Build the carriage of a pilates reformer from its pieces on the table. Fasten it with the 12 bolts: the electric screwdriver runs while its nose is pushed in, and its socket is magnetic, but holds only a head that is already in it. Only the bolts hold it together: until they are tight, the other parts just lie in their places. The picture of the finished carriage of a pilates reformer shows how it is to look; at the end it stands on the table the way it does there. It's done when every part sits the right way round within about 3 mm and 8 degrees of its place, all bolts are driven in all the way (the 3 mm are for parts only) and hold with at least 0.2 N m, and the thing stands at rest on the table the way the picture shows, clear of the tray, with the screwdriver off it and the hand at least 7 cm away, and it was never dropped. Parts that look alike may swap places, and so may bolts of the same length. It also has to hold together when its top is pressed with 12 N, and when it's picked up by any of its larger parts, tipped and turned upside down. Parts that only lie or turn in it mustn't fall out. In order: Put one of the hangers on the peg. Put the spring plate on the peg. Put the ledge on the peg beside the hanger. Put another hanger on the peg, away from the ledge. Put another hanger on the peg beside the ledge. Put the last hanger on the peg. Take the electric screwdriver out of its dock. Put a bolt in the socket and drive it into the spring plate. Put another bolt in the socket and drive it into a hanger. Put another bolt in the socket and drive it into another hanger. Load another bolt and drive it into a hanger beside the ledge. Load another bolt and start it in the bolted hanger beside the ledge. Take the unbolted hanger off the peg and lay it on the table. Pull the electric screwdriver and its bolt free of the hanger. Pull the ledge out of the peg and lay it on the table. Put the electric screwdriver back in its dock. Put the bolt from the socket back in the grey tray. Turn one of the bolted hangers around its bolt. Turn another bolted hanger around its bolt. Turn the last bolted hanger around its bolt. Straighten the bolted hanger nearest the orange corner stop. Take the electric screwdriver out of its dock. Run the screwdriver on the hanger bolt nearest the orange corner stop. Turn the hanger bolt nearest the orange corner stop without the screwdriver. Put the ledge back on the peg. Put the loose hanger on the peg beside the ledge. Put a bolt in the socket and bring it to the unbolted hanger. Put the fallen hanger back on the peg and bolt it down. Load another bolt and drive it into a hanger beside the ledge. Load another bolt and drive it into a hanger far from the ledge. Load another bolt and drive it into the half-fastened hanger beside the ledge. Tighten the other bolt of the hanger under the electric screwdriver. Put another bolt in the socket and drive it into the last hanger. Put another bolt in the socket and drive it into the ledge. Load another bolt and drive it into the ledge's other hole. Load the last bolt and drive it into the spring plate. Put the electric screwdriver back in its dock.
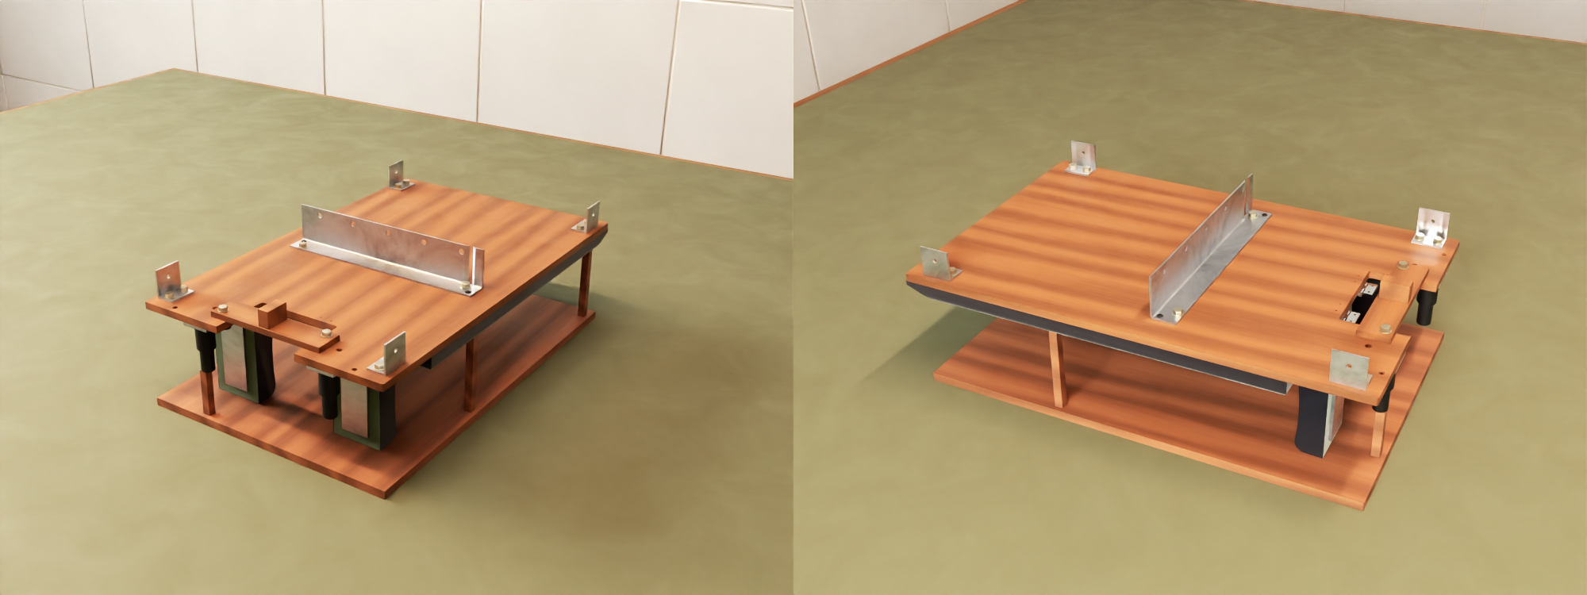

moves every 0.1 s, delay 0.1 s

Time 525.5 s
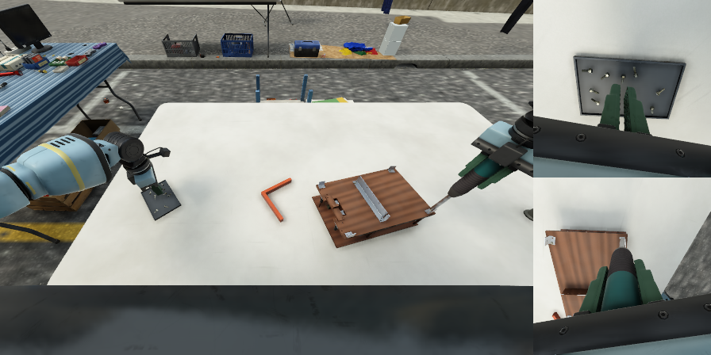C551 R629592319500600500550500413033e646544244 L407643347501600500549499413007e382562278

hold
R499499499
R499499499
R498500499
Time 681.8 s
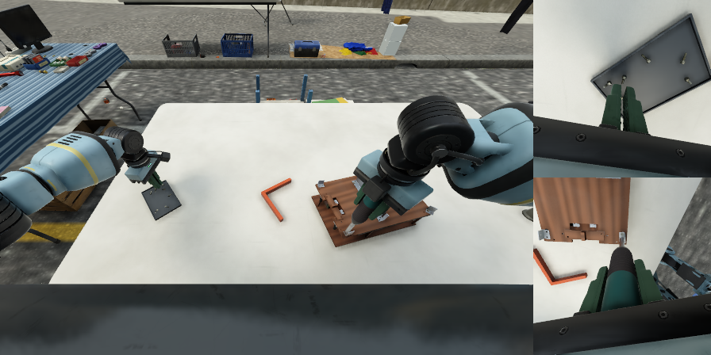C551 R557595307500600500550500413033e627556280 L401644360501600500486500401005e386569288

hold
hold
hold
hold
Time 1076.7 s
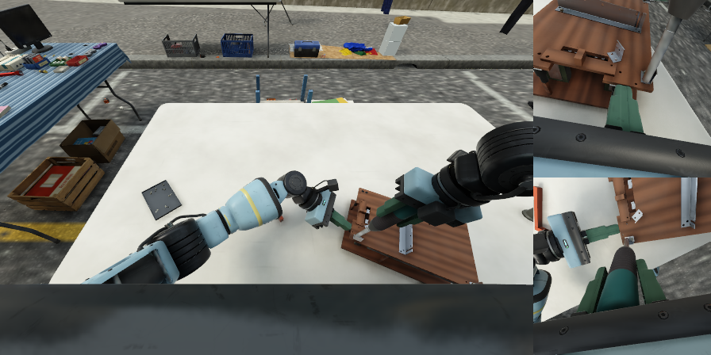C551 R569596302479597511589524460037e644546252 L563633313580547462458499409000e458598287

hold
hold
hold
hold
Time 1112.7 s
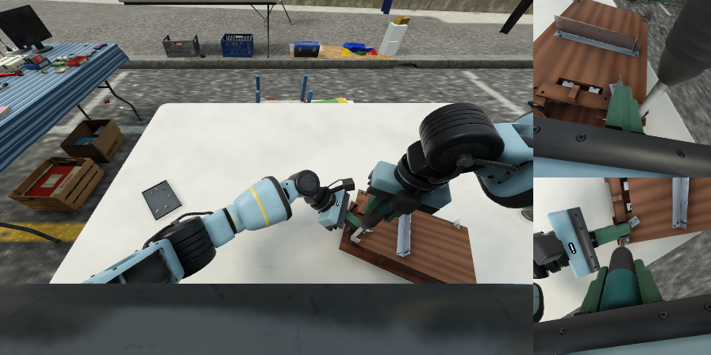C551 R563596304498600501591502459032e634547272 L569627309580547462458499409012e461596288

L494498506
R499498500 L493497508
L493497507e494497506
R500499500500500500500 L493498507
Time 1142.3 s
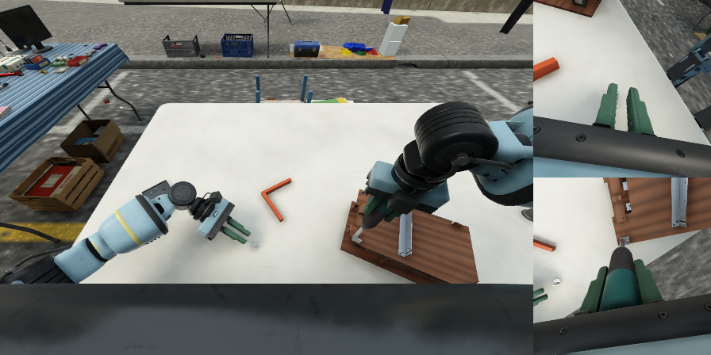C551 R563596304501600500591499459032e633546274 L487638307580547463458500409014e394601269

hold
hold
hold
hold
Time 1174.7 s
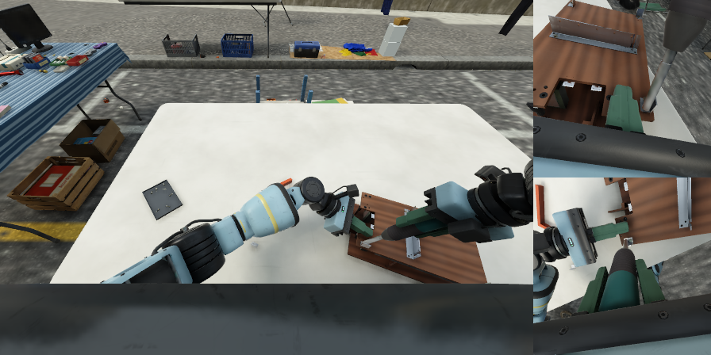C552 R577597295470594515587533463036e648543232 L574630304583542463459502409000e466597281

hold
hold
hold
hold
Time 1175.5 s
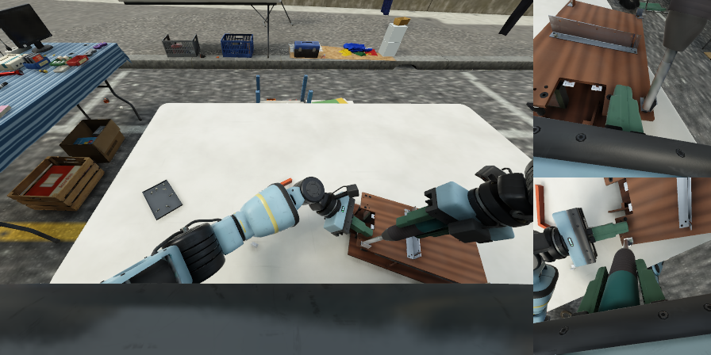C552 R577597295470594515587533463036e648543232 L574630304583542463459502409000e466597281

hold
hold
hold
hold
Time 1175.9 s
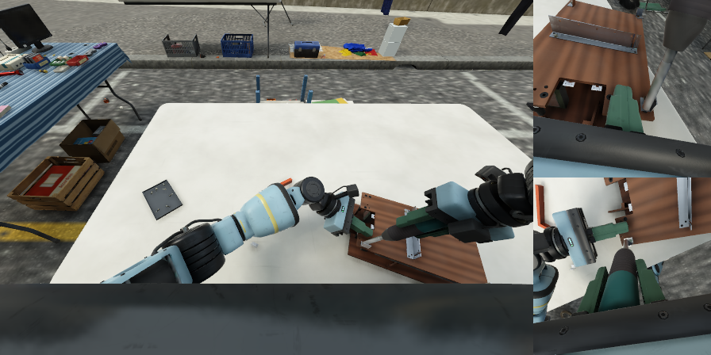C552 R577597295470594515587533463036e648543232 L574630304583542463459502409000e466597281

hold
hold
hold
hold
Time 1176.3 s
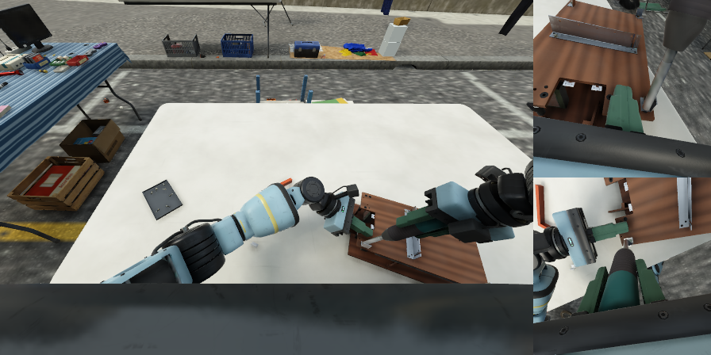C552 R577597295470594515587533463036e648543232 L574630304583542463459502409000e466597281

hold
hold
hold
hold
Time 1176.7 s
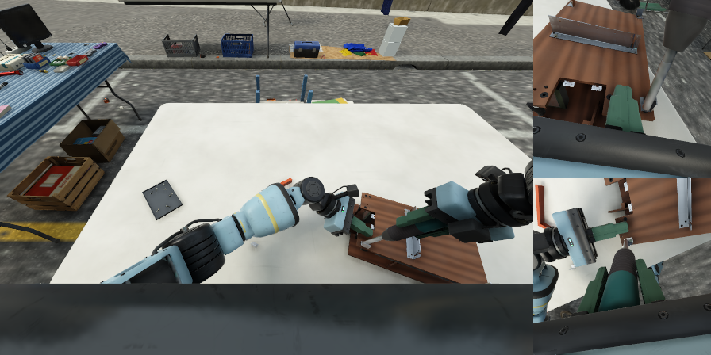C552 R577597295470594515587533463036e648543232 L574630304583542463459502409000e466597281

R509503499502501507500 L501525497
R511503499503501508500 L504527493
R512503498503501509500 L504528493
R513503497504501509500
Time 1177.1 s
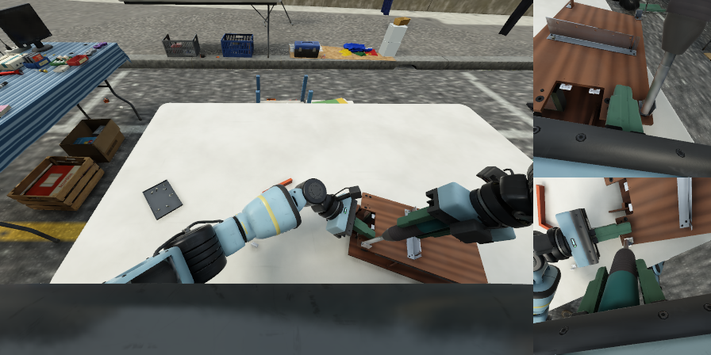C552 R577597294468594516586535463037e649542230 L576630303584541463459502409000e468598280

hold
hold
hold
hold
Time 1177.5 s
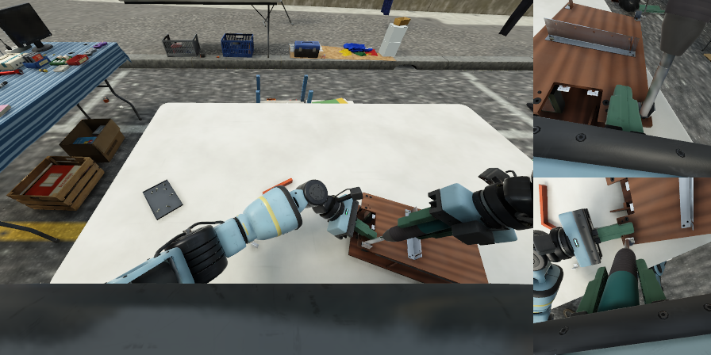C552 R578597294467593516586536463037e649542229 L576630302584541463459502409000e468598280

hold
hold
hold
hold
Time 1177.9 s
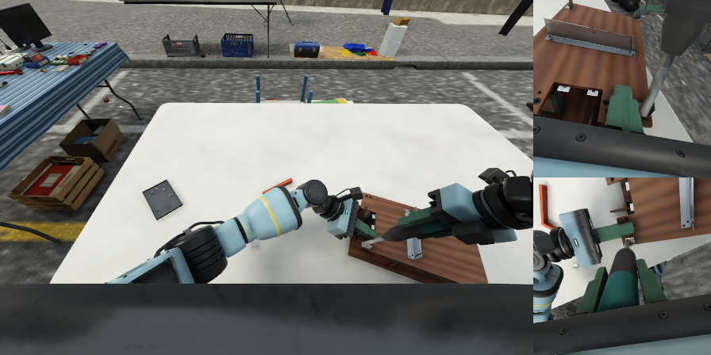C552 R578597294468593516586536463037e649542229 L576630302584540463459502409000e468598280

hold
hold
hold
hold
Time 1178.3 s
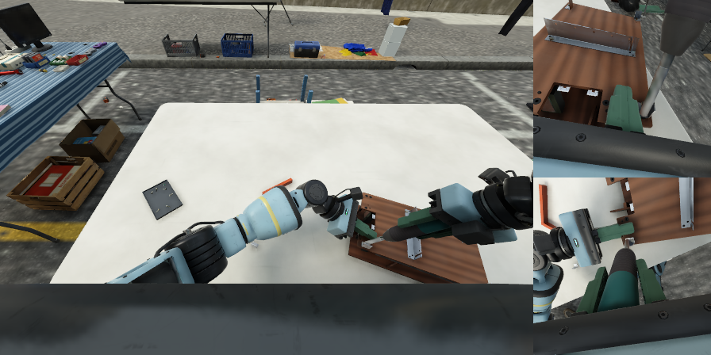C552 R578597294467593516586536463037e649542229 L576630302584540463459502409000e468598280

hold
R513503497503501507500
R514504497503501509500
R515504496504501510500
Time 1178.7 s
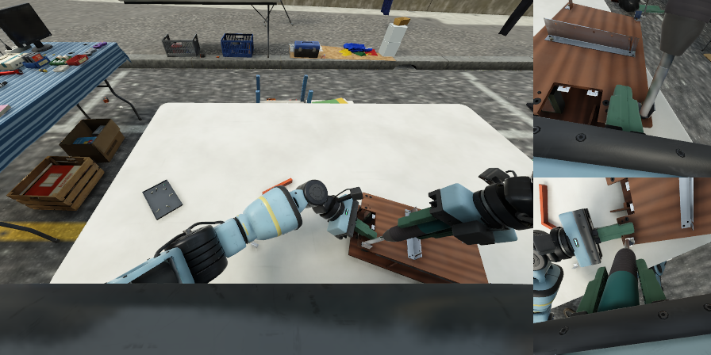C552 R578597294467593516585537464037e649542228 L576630302584540463459502409000e468598280

R516504495504501511500
R516505496504501511500
hold
R501500501
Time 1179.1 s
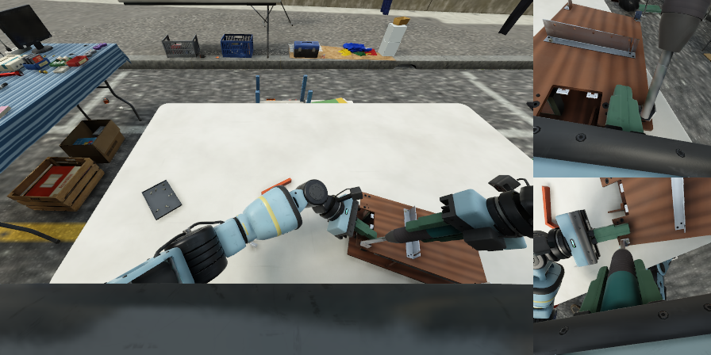C552 R584602288460589520582545464032e650543216 L579633298583541463458502409000e469601277

R498499503502500503500
R498499503
hold
R498500503501500504500
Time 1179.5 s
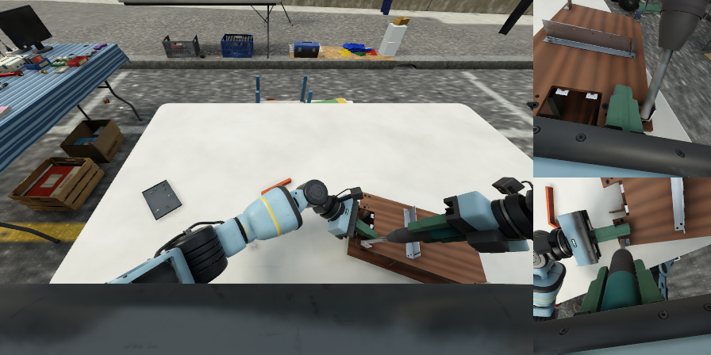C552 R584602289460589520582545464032e649543215 L578633299583541463458502409000e469601277

hold
hold
R497499503
hold
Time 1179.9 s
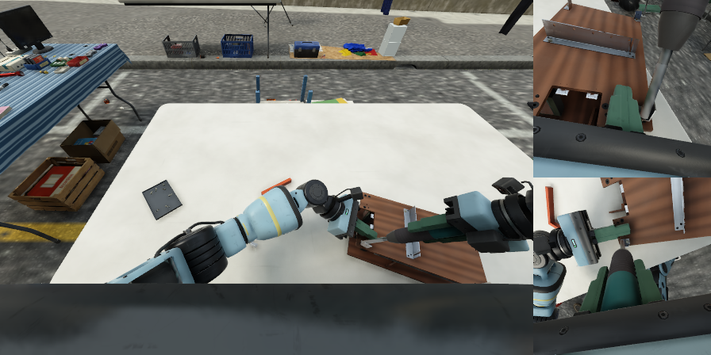C552 R584602289460589520582545463032e649543215 L578633299583541463458502409000e469601278

hold
hold
hold
hold
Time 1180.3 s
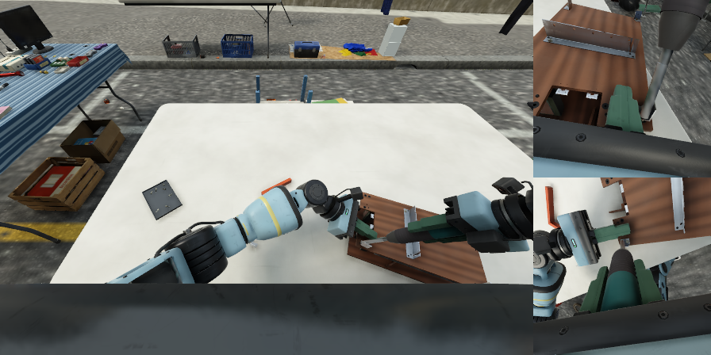C552 R584602289460589520582545464032e649543215 L578633299583541463458502409000e469601278

hold
hold
hold
hold
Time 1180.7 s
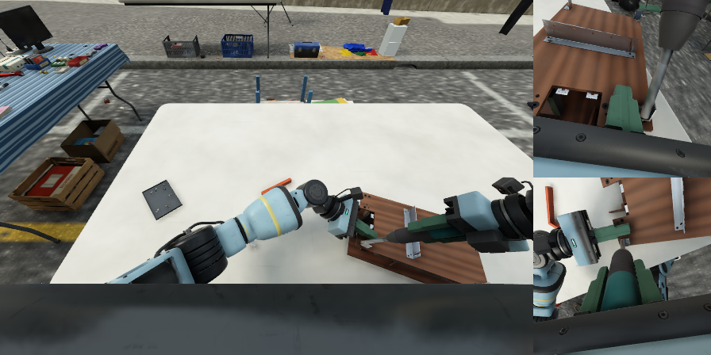C552 R584602289460589520582545463032e649543215 L578633299583541463458502409000e469601278

hold
hold
hold
hold
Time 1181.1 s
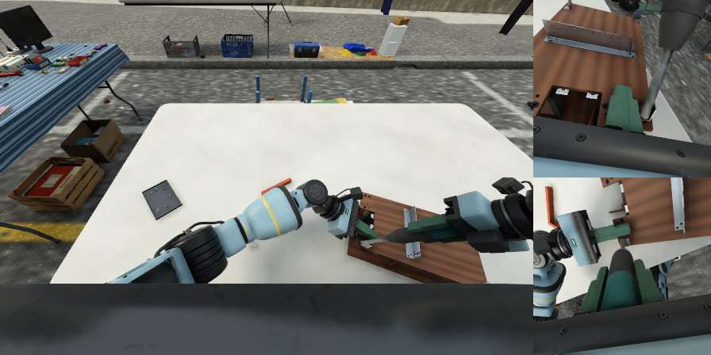C552 R584602289460589520582545464032e649543215 L578633299583541463458502409000e469601278

hold
hold
hold
hold
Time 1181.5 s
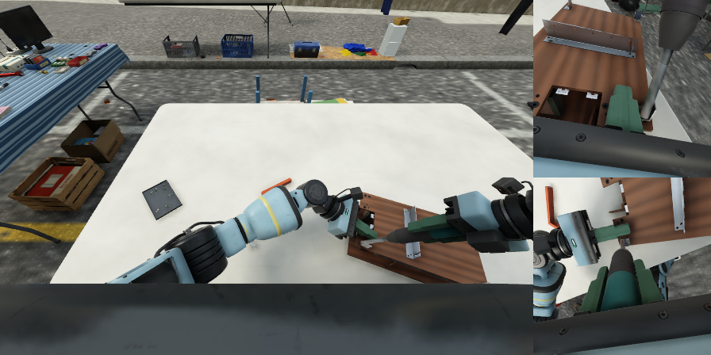C552 R584602289460589520582545464032e649543215 L578633299583541463458502409000e469601278

hold
hold
hold
hold
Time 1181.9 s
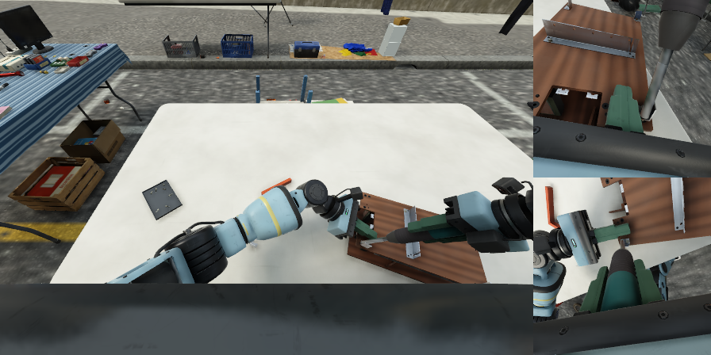C552 R584602289460589520582545464032e649543215 L578633299583541463458502409000e469601278

hold
hold
hold
hold
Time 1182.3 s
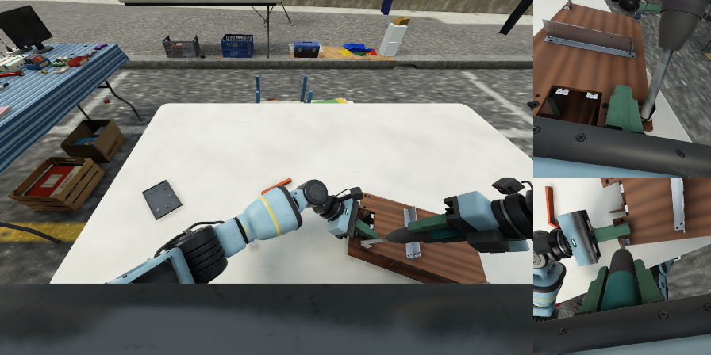C552 R584602289460589520582545463032e649543215 L578633299583541463458502409000e469601278

hold
hold
hold
hold
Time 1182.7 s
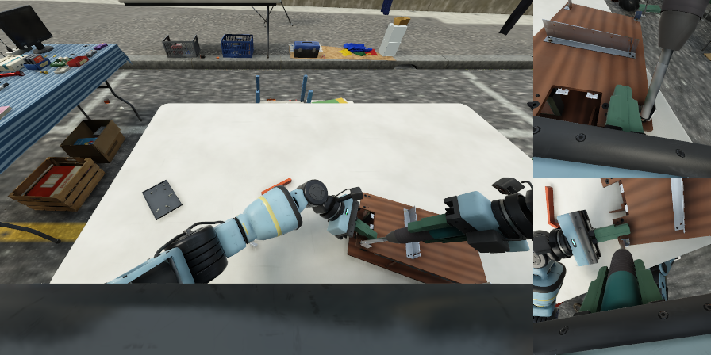C552 R584602289460589520582545463032e649543215 L578633299583541463458502409000e469601278

hold
hold
hold
hold
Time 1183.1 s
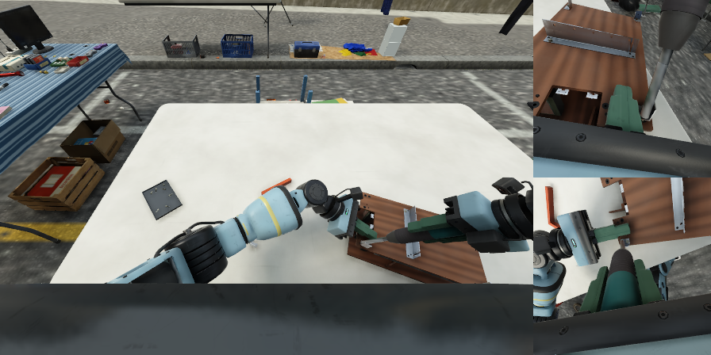C552 R584602289460589520582545463032e649543215 L578633299583541463458502409000e469601278

hold
hold
hold
hold
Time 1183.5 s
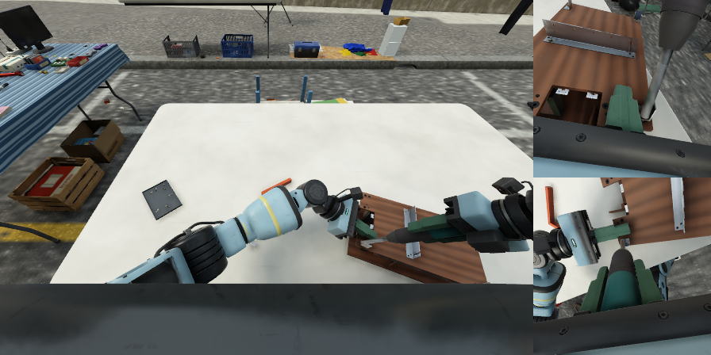C552 R584602289460589520582545464032e649543215 L578633299583541463458502409000e469601278

hold
hold
hold
hold
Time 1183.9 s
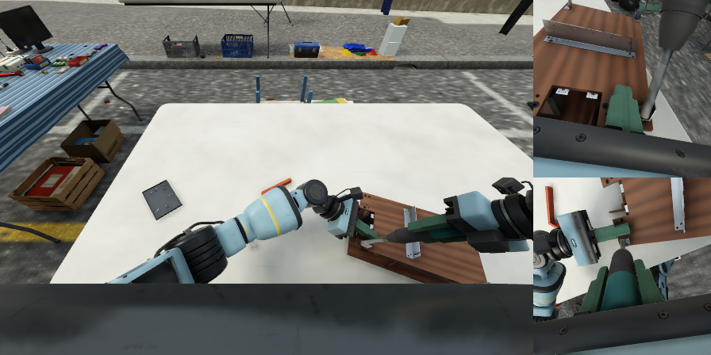C552 R584602289460589520582545463032e649543215 L578633299583541463458502409000e469601278

hold
L494527501
R496499504 L494525501
L494523501
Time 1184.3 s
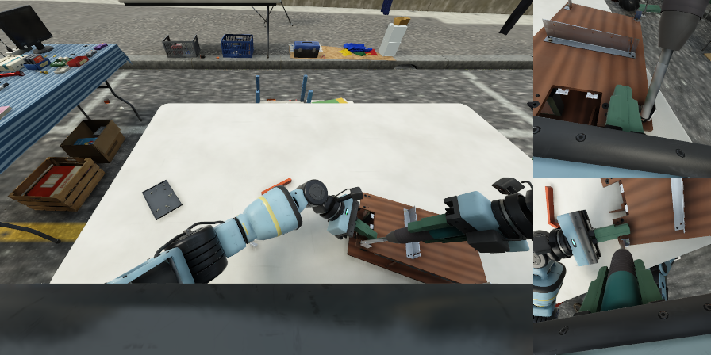C552 R584602289460589520582545463032e649543215 L578633299583541463458502409000e469601278

R496498503 L494521501
L494519501
R497498503 L495517501
R497498503 L496516501
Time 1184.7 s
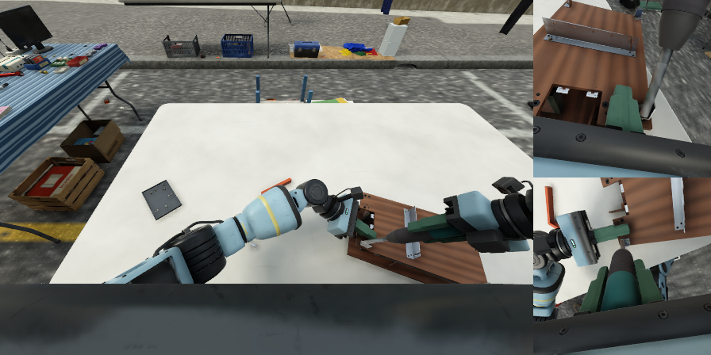C552 R584602289460590520582544463033e649543215 L578633299582543463458501409000e468601278

R497497503 L496515501
L496514500
hold
hold
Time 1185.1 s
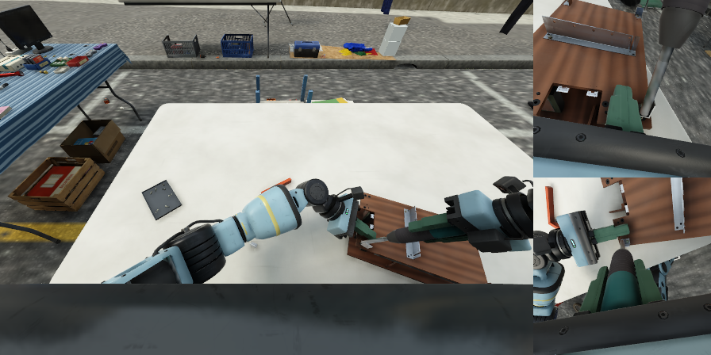C551 R582598295460590520582544463032e647540221 L576630305582544463458501409000e466597285

hold
L497514501
hold
hold
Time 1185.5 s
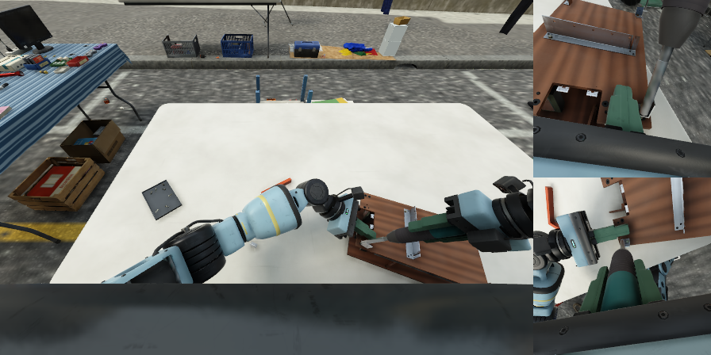C551 R582598295460590520582544463032e647540221 L576630305582544463458501409000e466597285

hold
hold
hold
hold
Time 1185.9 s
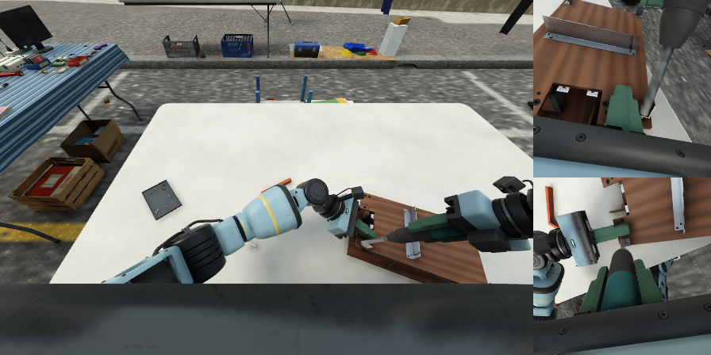C551 R582598295460590520582544463032e647540221 L576630305582544463458501409000e466597285

hold
hold
hold
hold
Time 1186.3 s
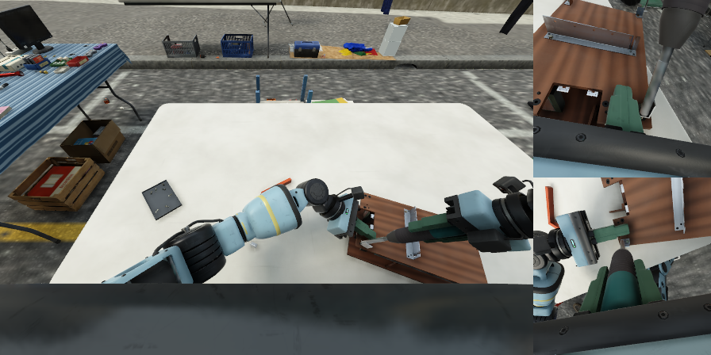C551 R582598295460590520582544463032e647540221 L576630305582544463458501409000e466597285

hold
hold
hold
hold
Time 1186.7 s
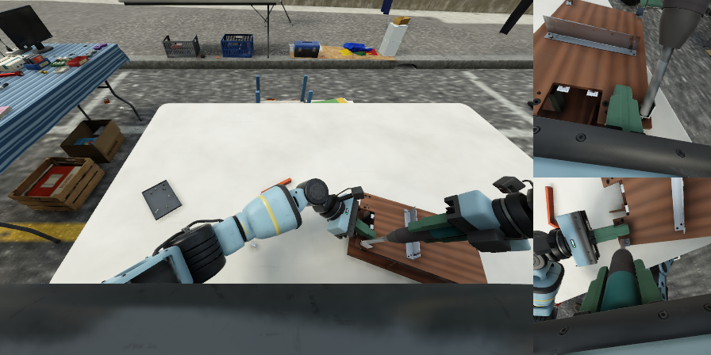C551 R582598295460590520582544463032e647540221 L576630305582544463458501409000e466597285

hold
hold
hold
hold
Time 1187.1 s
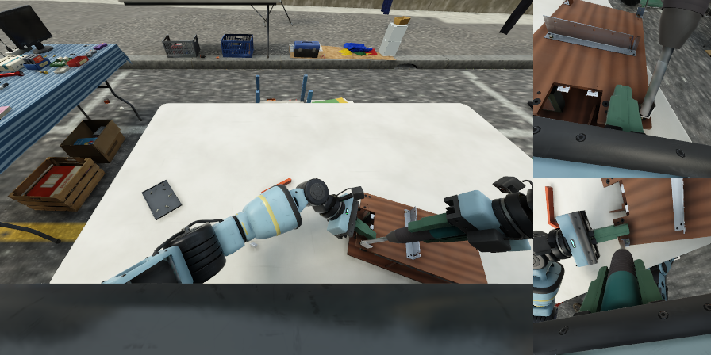C551 R582598295460590520582544463032e647540221 L576630305582544463458501409000e466597285

hold
hold
hold
hold
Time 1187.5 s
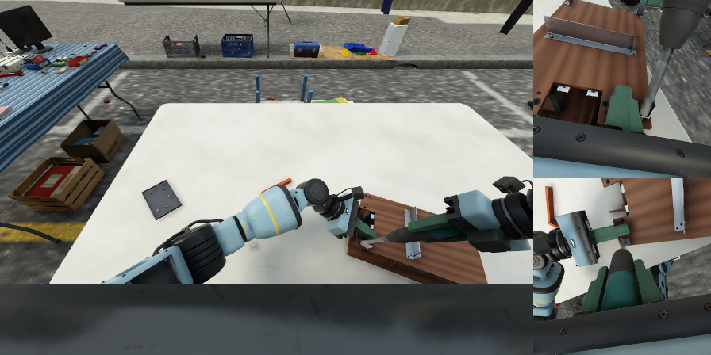C551 R582598295460590520582544463032e647540221 L576630305582544463458501409000e466597285

hold
hold
hold
hold
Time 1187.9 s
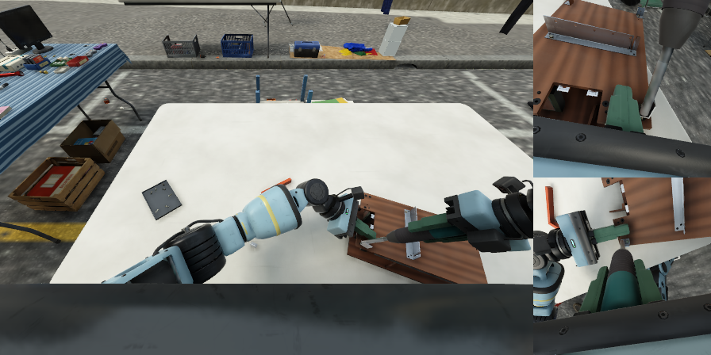C551 R582598295460590520582544463032e647540221 L576630305582544463458501409000e466597285

hold
hold
hold
hold
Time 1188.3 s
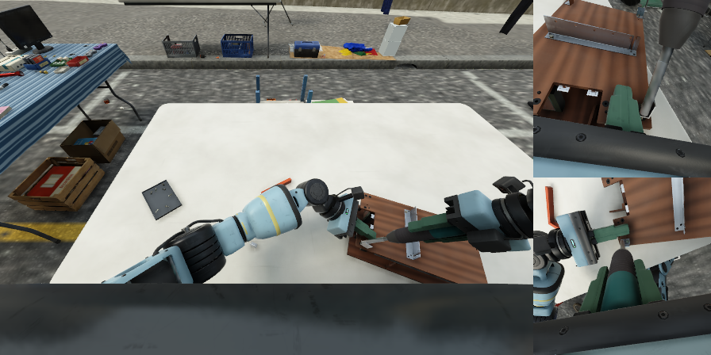C551 R582598295460590520582544463032e647540221 L576630305582544463458501409000e466597285

hold
hold
R497498502
R497497502
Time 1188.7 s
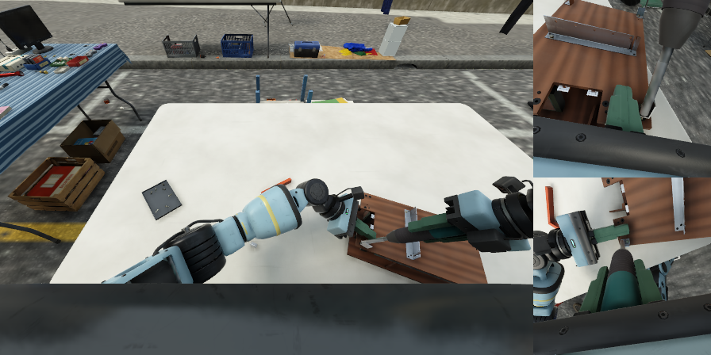C551 R582598295460590520582545463032e647540221 L576630305582544463458501409000e466597285

R498496502
hold
hold
R497497502
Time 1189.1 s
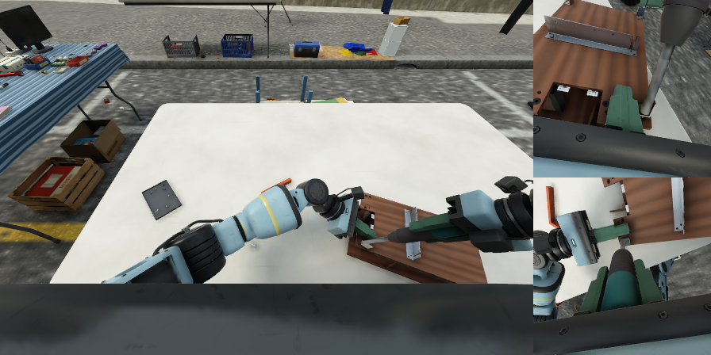C551 R582598295460589520582545463032e647540220 L576630305582544463458501409000e466597285

hold
hold
hold
hold
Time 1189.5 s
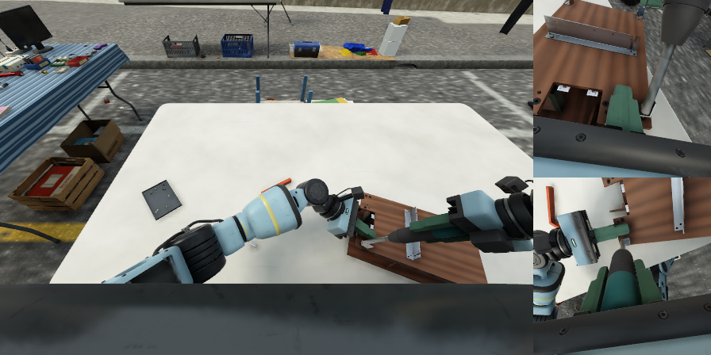C551 R582598295460589520582545463032e647540220 L576630305582544463458501409000e466597285

hold
hold
hold
hold
